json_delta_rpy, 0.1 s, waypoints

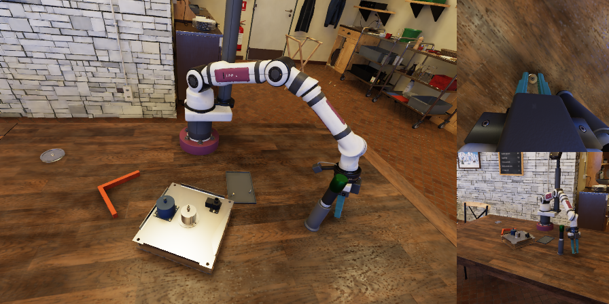R 420 423 789, 19 19 -96, 71 -71 0, 19. Camera 755 -66 1329, -75 20 -62, 17 98 11

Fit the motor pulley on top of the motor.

{"arm": {"position": {"x": 1.6, "y": 0.2, "z": 50.2}, "rotation": {"roll": -0.2, "pitch": 0.1, "yaw": 0.1}, "grip": 0.00}}
